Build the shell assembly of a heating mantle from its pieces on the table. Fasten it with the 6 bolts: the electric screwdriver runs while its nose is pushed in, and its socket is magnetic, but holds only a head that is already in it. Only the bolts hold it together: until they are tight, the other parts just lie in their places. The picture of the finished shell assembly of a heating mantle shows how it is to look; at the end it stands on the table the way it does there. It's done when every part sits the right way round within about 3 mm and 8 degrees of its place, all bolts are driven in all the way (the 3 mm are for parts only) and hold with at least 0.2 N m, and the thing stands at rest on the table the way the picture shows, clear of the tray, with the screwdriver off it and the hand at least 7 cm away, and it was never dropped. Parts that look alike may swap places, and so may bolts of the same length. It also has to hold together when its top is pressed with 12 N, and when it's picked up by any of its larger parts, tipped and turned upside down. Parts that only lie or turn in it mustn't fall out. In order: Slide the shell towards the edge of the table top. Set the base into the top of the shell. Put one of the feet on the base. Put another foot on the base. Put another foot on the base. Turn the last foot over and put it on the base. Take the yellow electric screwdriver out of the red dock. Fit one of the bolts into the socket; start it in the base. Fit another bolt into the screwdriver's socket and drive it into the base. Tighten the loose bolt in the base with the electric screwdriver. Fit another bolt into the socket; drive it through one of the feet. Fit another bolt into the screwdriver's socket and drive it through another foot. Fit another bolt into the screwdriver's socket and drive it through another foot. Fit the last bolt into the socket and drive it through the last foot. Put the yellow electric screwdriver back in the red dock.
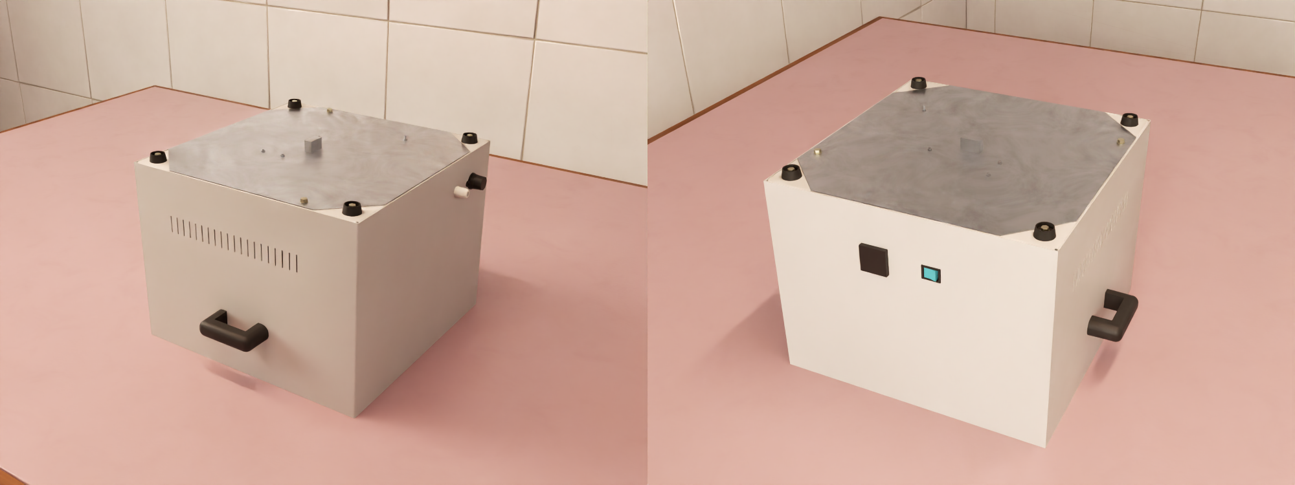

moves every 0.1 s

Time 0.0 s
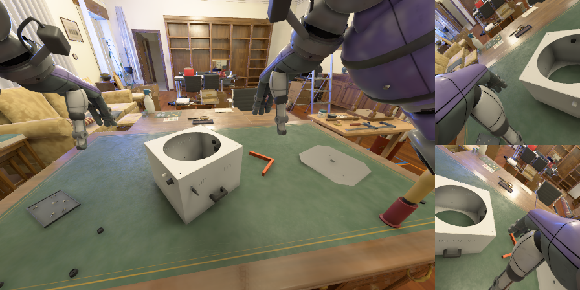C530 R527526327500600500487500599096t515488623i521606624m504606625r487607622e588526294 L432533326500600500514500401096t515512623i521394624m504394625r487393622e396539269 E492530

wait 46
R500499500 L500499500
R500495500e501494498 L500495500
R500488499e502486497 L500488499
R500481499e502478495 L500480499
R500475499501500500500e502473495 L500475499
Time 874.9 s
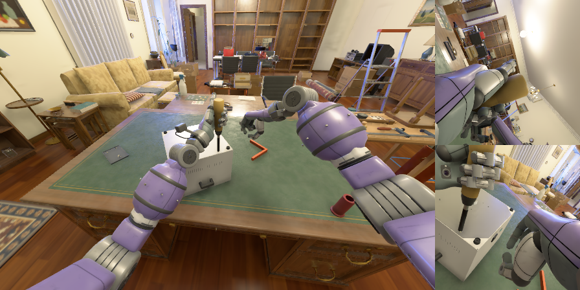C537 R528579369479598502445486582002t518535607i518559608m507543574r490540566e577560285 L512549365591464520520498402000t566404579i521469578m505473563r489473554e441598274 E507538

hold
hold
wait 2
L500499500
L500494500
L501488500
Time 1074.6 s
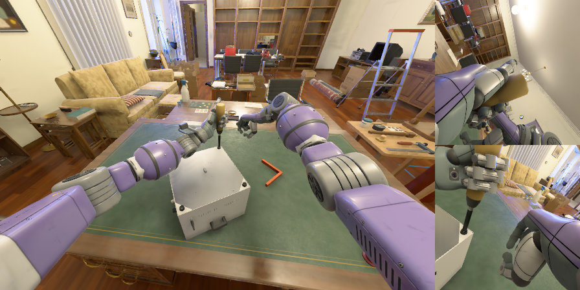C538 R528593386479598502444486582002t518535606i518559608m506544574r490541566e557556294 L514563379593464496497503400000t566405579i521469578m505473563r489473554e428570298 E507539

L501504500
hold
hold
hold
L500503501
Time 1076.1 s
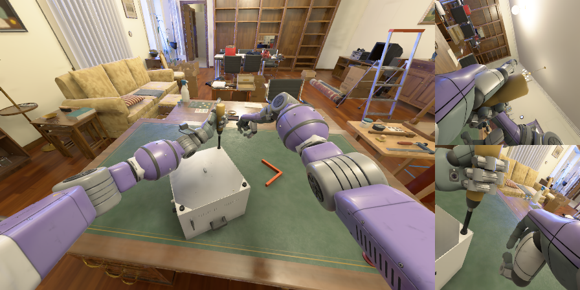C538 R528593386479598502444486581002t518535606i518559608m506544574r490541566e557556294 L514563380593464496497502400000t566405579i521469578m505473563r489473554e429570298 E507539

hold
hold
Le504509496
hold
hold
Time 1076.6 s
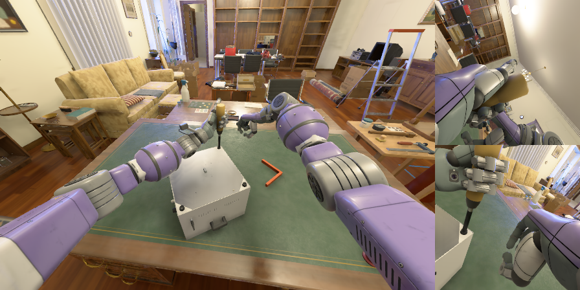C538 R528593386479598502444486582002t518535606i518559608m506544574r490541566e557556294 L514563380593464496497502400000t566405579i521469578m505473563r489473554e429572298 E507539

hold
hold
L500503500
L500504500
hold
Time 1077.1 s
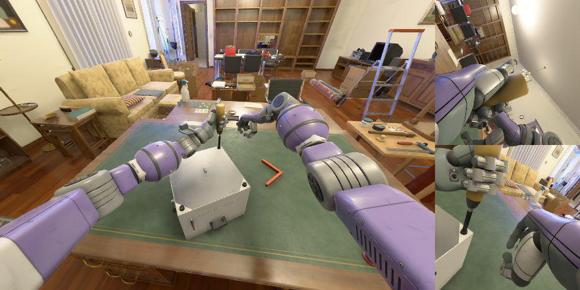C538 R528593386479598502444486581002t518535606i518559608m506544574r490541566e557556294 L514564380593464496497502400000t566405579i521469578m505473563r489473554e430572298 E507539

hold
hold
hold
hold
L501504500
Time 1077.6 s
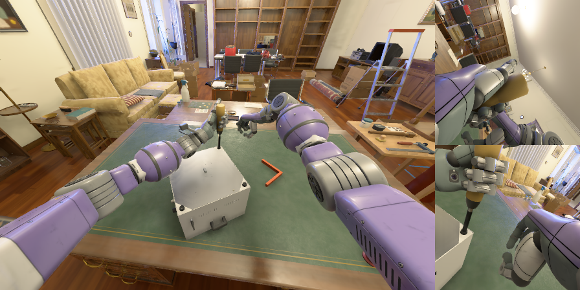C538 R528593386479598502444486581002t518535606i518559608m506544574r490541566e557556294 L514564380593464496497502400000t566405579i521469578m505473563r489473554e430572298 E507539

hold
hold
L500503500
hold
hold
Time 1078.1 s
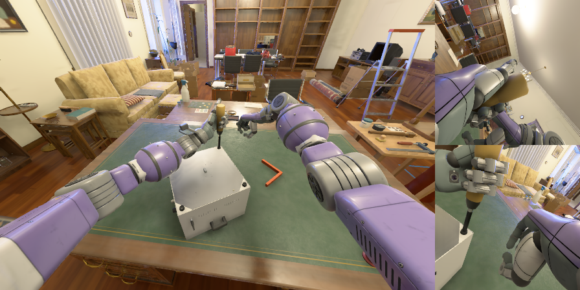C538 R528593386479598502444486581002t518535606i518559608m506544574r490541566e557556294 L515564380593465496497502400000t566405579i521469578m505473563r489473554e430572298 E507539

L500504500
hold
hold
hold
hold
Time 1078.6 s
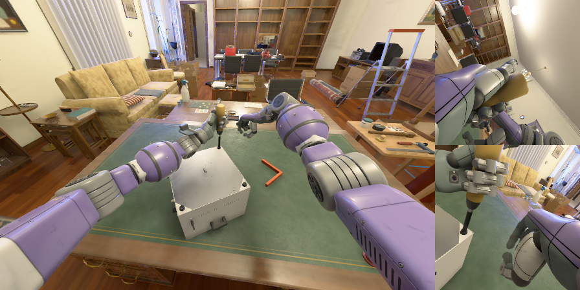C538 R528593386479598502444486581002t518535606i518559608m506544574r490541566e557556294 L514564380593465497497502400000t567405579i521468579m505473564r489473555e430573297 E507539

hold
hold
hold
L500504500
hold
